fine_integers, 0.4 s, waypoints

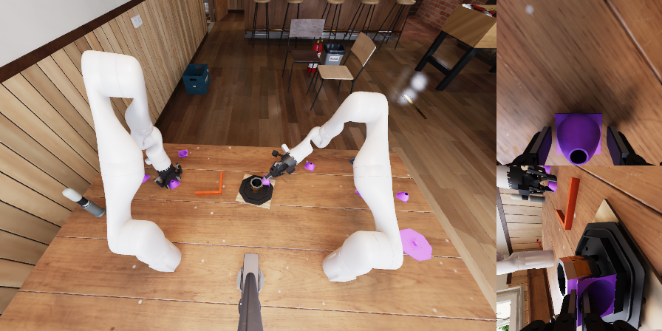R 433 -73 78, -50 76 -41, 23 -34 -91, 4. L 415 420 21, 0 0 -100, 78 -62 0, 60. Camera -85 4 819, 62 3 -79, 5 -100 0
43324,-7320,7793,-19255,-5831,3718,428,41474,42032,2149,-28279,-13679,29,5950

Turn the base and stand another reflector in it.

43321,-7303,7793,-19246,-5831,3722,0,41477,41936,2150,-28291,-13671,19,4487
